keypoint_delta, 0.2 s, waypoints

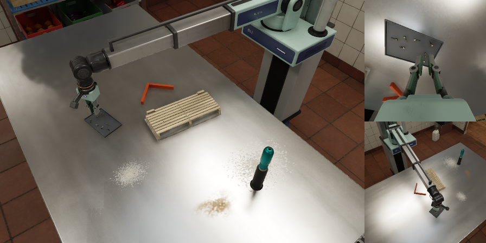R -379 930 884, 0 100 0, -94 -1 33, 12. Base. Camera 987, 0 75 66, 100 0 0

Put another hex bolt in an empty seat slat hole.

R499504500504501499496500502
